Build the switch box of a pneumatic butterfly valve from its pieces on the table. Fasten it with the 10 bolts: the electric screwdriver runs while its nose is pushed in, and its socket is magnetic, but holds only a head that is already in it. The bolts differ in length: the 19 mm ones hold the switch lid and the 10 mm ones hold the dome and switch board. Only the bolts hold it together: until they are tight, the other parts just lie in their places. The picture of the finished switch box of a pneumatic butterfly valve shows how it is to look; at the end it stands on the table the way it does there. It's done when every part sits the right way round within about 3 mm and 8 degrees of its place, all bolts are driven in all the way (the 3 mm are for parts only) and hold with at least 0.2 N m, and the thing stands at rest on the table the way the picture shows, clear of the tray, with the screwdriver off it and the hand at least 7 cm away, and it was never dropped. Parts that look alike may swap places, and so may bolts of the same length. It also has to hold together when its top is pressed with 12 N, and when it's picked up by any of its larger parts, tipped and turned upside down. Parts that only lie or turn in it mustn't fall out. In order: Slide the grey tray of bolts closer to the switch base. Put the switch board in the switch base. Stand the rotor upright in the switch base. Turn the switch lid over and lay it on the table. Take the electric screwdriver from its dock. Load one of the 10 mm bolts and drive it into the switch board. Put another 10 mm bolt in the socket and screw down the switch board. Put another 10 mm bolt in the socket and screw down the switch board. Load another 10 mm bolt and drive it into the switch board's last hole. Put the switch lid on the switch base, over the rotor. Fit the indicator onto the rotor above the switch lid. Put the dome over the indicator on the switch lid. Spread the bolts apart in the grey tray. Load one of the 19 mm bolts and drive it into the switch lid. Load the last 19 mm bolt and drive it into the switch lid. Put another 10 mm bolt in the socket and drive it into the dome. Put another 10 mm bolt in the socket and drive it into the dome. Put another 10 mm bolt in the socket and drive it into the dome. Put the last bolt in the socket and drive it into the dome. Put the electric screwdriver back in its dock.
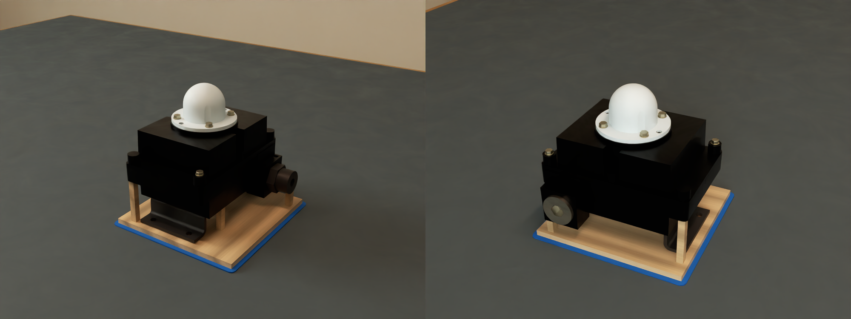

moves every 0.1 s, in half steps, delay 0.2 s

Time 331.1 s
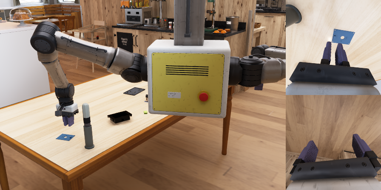C521 R643633623501600501519499598094e691585557 L397666593499600498405499532015e399549550

hold
hold
hold
hold
hold
hold
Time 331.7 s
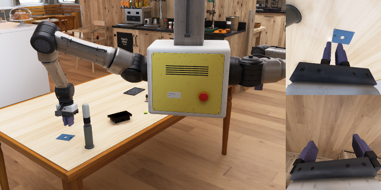C521 R643633623501600501519499598094e691585557 L397666593499600498405500532015e399549550

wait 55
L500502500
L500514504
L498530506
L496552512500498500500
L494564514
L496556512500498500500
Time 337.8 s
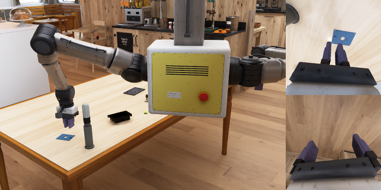C521 R643633623501600501519499598094e691585557 L397672594499600498405500532015e397553554

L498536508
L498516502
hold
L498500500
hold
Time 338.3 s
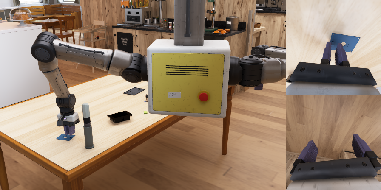C521 R643633623501600501519499598094e691585557 L396680596499600498405500531015e395560559

hold
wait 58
L510496494500498500500
L524492489
L545490483500498500500
L559492480500498500500e501498480
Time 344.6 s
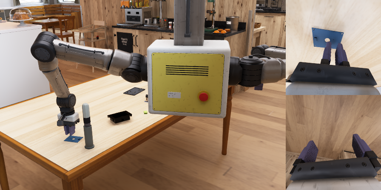C521 R643633623501600501519499598094e691585557 L397680595499600498405499530015e395560559

L553500482
L534510487500498500500
L516510495
L504504498
hold
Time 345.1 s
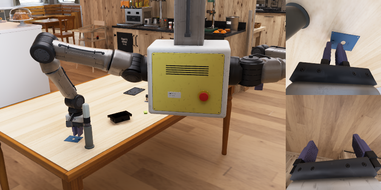C521 R643633623501600501519499598094e691585557 L408680591499600498404499529015e394561556

hold
hold
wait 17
L500506500
L500512498
L502520498
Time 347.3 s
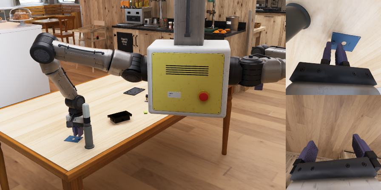C521 R643633623501600501519499598094e691585557 L408680591499600498404499529015e394561556

L500524498
L500524500
L500516498
L500510500
L498506500
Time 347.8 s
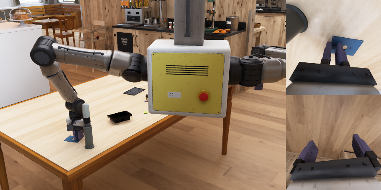C521 R643633623501600501519499598094e691585557 L408685591499600498404499529015e393565558

hold
hold
L500500500498500500485
hold
hold
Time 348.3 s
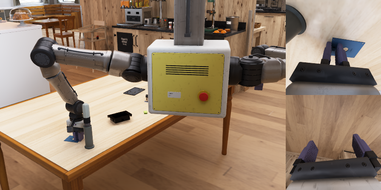C521 R643633623501600501519499598094e691585557 L408686591499600498404499529015e393566559

hold
hold
hold
hold
hold
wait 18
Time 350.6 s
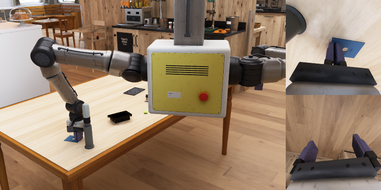C521 R643633623501600501519499598094e691585557 L408686591499600497404500529005e393566559

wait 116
L500498500
L498492502
L492480510
L481464525
L473452543
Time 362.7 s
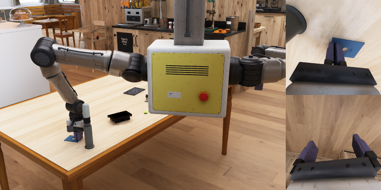C521 R643633623501600501519499598094e691585557 L408686591499600497404500529005e393565559

L466446565e506476494
L469448579500502500500
L491458584502510500500
L519468583502518500500
L552478580500526500500
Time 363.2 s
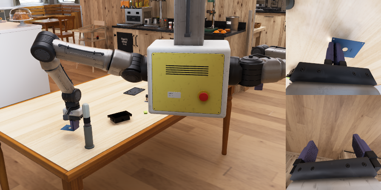C521 R643633623501600501519499598094e691585557 L402674603499600497404500529005e395560558

L572482576500532500500
L582484575500534500500
L582484575502534498500
L582486577500534498500
L582484579500532500500
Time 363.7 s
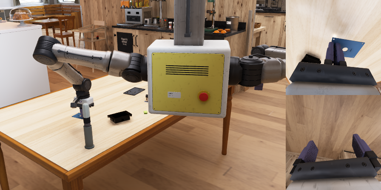C521 R643633623502600501519499598094e691585557 L415668624498600498413500550005e393566566

L582482581500532500500
L580482579502534500500
L580482579502534500500
L582480579502534500500
L582480581500532500500
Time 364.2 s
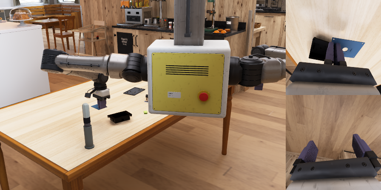C521 R643633623502600501519499598094e691585557 L436663644498600498432500573005e394582582

L580480581500534500500
L582480581500534500500e549556588
L582480579502534500500
L582480579502532500500
L582482579502532500500
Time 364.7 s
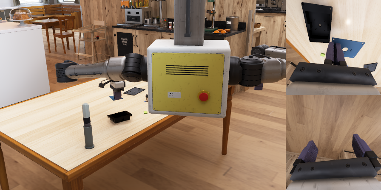C521 R643633623502600501519499598094e691585557 L457658665498600499457500590005e403600603

L580480579502534500500
L580482577502534500500
L580484577500532500500
L582484577500532500500e586504575
L584482579502534500500
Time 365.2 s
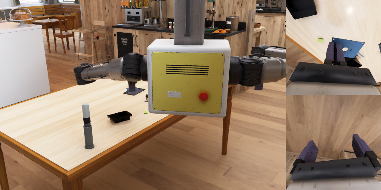C521 R643633623502600501519499598094e691585557 L481653687498600501488499599005e425610628

L582480579502534500500
L584480579502534500500
L584482579502532500500
L580482575502532500500
L568486564502528500500
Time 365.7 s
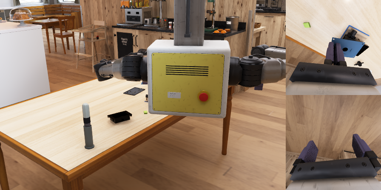C521 R643633623502600501519499598094e691585557 L500649704499600501515499599005e445609641

L549490548502520500500
L527496529502512500500
hold
L500500504
hold
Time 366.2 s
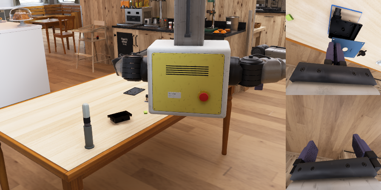C521 R643633623502600501519499598094e691585557 L517645719499600502536499593005e468604650

hold
hold
hold
hold
hold
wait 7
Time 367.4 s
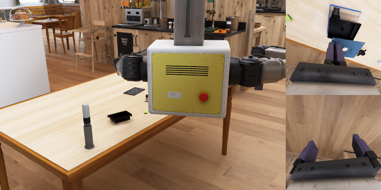C521 R643633623501600501519499598094e691585557 L516645719499600502536498593005e467604650

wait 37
L500506500502500502500
L500516502504500508500
L500534504505500516500
L500554508509500524500
L502568510511500532500
L502574510513500534500
L502562508513500530500
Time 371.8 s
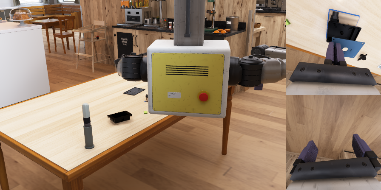C521 R643633623501600501519499598094e691585557 L516652720489599506536498593005e470606650

L498544504509500522500
L498522504506500512500
L498510502
hold
hold
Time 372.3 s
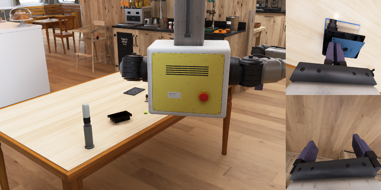C521 R643633623501600501519499598094e691585557 L516666722466593515536498593005e479611650

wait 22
L500502500
L500506500
L500514500
L498522500e506502500
L500528498
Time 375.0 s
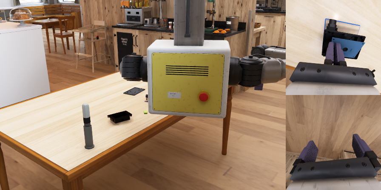C521 R643633623501600501519499598094e691585557 L516666722467593515536498593005e479611650

L500528500498500496500
L502528500494500490500
L500518500491500480500
L500512500489500472500
L496506502487500466500
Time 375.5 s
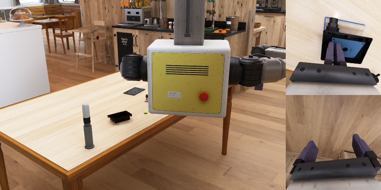C521 R643633623501600501519499598094e691585557 L516673722471595512536499593005e480614649

L498504500487500468500
L498500500491500474500
L500502500495500484500
hold
hold
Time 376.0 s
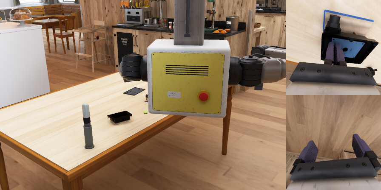C521 R643633623501600501519499598094e691585557 L516674722496600502536499593005e476615648

hold
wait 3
L500502500
L500504500498500500500
L500508500
L502508500
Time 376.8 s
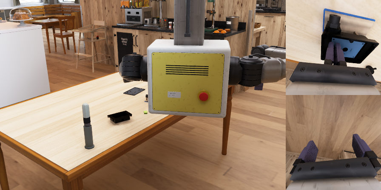C521 R643633623501600501519499598094e691585557 L516675722497600502536499593005e477615648

L500510500
L500510500
L500510500
L500506500
L500504500
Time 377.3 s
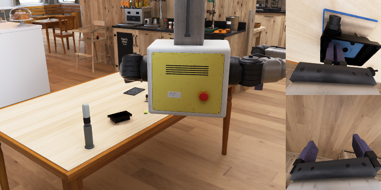C521 R643633623501600501519499598094e691585557 L516677722497600501536500593005e478616648

hold
L500500500
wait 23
L500500500500500500514
L500500500500500500509
hold
hold
hold
hold
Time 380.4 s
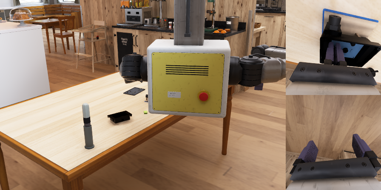C521 R643633623501600501519499598094e691585557 L516677722497600501536500593008e478616648

L500498500
L500490500
L498480500
L498464500
L500452500
L502446500
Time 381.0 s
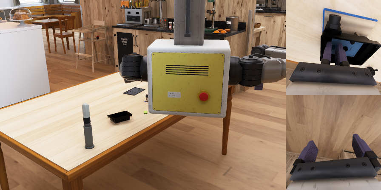C521 R643633623501600501519499598094e691585557 L516675722497600501536500593014e478616648

L502450500
L500462500
L500478500
L500492500
hold
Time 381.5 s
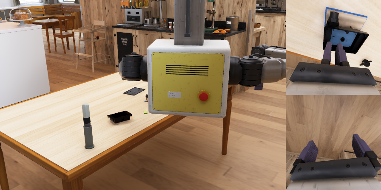C521 R643633623501600501519499598094e691585557 L516663722497600501536500593014e474611649

hold
hold
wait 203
L496496494
L491490482
L479482461
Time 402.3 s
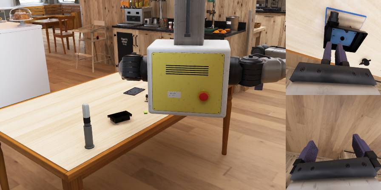C521 R643633623501600501519499598094e691585557 L516662722497600501536500593014e474611649

L466474439
L454466421
L449462412e389494462
L451458408
L453454404
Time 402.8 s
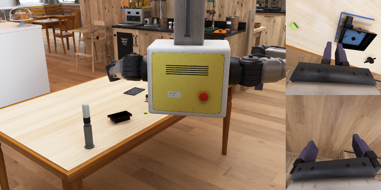C521 R643633623501600501519499598094e691585557 L507655706497600502536499593014e451612643

L455452405
L453454406
L453454410
L453456412
L455458415498500498500
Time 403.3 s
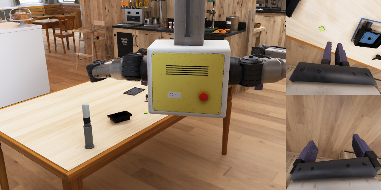C521 R643633623501600501519499598094e691585557 L495643682497600502536499593014e429608632

L455458417
L460464429
L472476447
L485486470
L494494488
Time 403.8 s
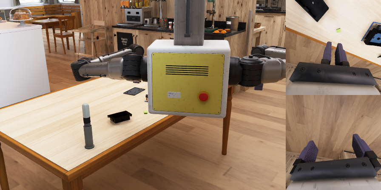C521 R643633623501600501519499598094e691585557 L485634663498600502536499593014e415602620

hold
hold
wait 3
B503506506
B508517515
B515529527
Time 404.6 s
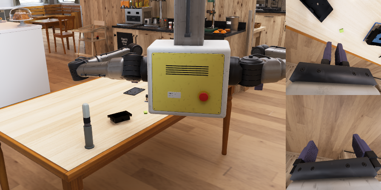C521 R643633623501600501519499598094e690585558 L484633662498600501536500593014e413601619

B522539537
B528548545
B532554551
B536556554
B539554555
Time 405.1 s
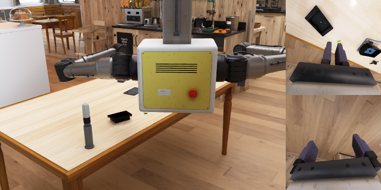C521 R617632647501600501507499600094e668585593 L455633668498600501525500597014e385601616

B540550552
B537544547
B533537541
B526527532
B518518521
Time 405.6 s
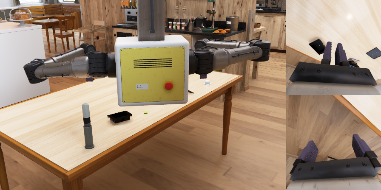C521 R576632681501600502490499600094e640585631 L413633674498600501508499600014e357601612

B508508510
hold
hold
hold
hold
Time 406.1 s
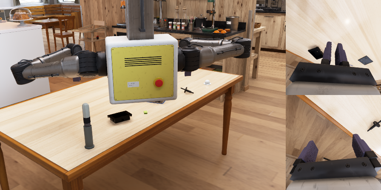C521 R560633693501600501484499599094e627585648 L397633674498600500502500600014e346601610

hold
hold
hold
hold
hold
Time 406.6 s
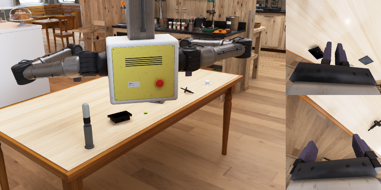C521 R560633693501600502484499599094e627585648 L397633674498600500502500600014e346601610

hold
hold
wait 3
R502504506500502500460
R505510518500504502460
R511520538500510506460
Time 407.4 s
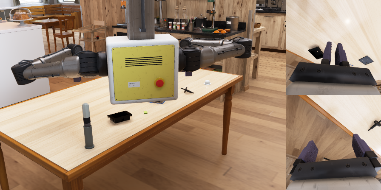C521 R560633693501600502484499599094e627585648 L397633674498600500502500600014e346601610

R518532559502516510500
R526542577504520512460
R529548585504522512460
R529548589502522512460
R527550591502524512464
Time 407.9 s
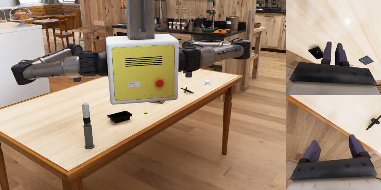C521 R564640706494600503496497600069e625589650 L397633674498600500502500600014e346601610

R527550593504524512500e473518531
R529550593504524512500
R531550593504524512500
R529550591504524514500
R529548587504522514500
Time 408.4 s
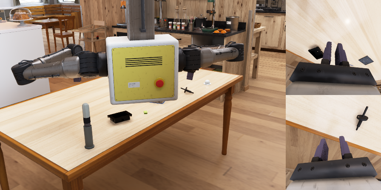C521 R571652727485599506515497599029e620593657 L397633674498600500502500600014e346601610

R529548583504522512500
R524540571504518510500
R516530551502514506500
R509516528502508504500
R506508512
